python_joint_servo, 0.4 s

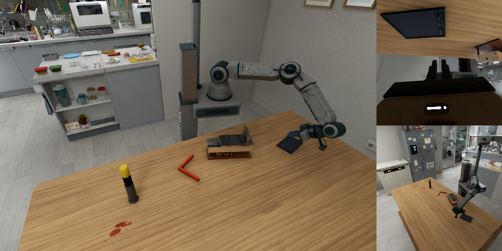R joints 30 78 -45 63 -138 -109 162, 392 -352 115, -35 70 -62, -86 -50 -8, 11. Torso joints 574. Base. Camera -274 -1138 811, 9 80 -59, 99 -12 -2
arm.servo_j([0.523, 1.361, -0.786, 1.099, -2.403, -1.903, 2.819])
arm.gripper.move(0.011)
torso.move(0.574)
base.move(0.000, 0.000, 0.000)

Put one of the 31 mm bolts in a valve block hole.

arm.servo_j([0.584, 1.557, -0.767, 0.889, -2.355, -1.936, 2.946])
